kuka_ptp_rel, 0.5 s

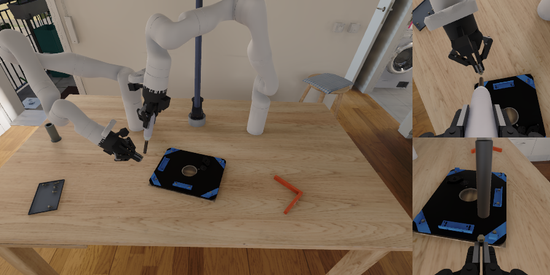R joints -65 65 -66 122 10 30 91, 410 -236 115, 7 78 -62, 100 -9 0, 3. L joints 45 35 -7 61 -6 75 67, 419 -156 306, -2 -25 -97, -90 43 -9, 30. Camera 1072 28 783, -77 2 -64, 0 100 4

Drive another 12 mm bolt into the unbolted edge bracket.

R: GRIP(0.0)
L: PTP_REL {A1 0.19, A2 0.45, A3 -0.35, A4 1.45, A5 -0.22, A6 -2.35, A7 0.08}
L: GRIP(0.2)
